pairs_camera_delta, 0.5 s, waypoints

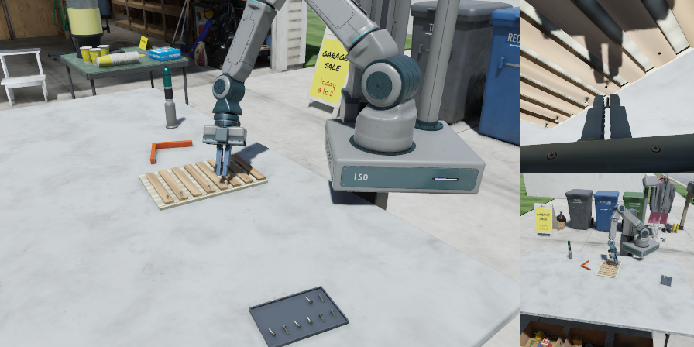R -102 -5 1147, -7 100 -4, 99 7 -15, 6. Base. Camera 556, 0 -90 -44

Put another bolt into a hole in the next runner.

position x=+1 y=+7 z=+4 rotation rx=-0.2 ry=+0.0 rz=+0.9 grip=-6 | base forward=+0 left=+0 turn_left=+0.0
